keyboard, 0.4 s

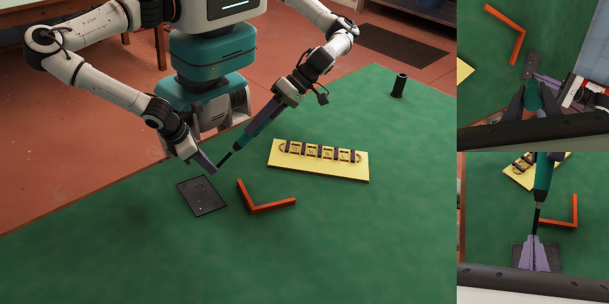R -38 778 879, 49 85 18, 33 1 -94, 2. L 77 671 920, -66 71 -24, -41 -61 -67, 35. Base. Camera 854, 1 63 78, 100 -1 0

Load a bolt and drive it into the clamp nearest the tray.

L> d2 f3 w1 x10
